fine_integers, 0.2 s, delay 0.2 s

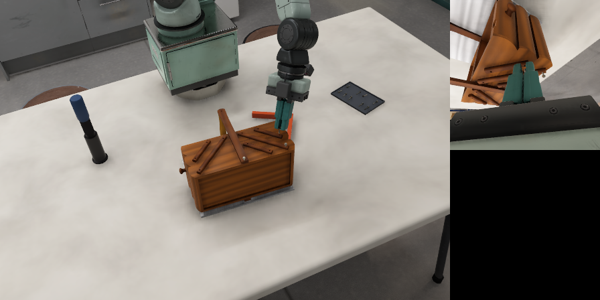R 519 60 188, 28 -32 -91, 77 64 1, 6. Camera 1240 -337 920, -67 22 -70, 39 92 -8
51879,6018,18823,11694,24707,-2443,618

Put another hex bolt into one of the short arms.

51880,6018,18230,11696,24707,-2432,14
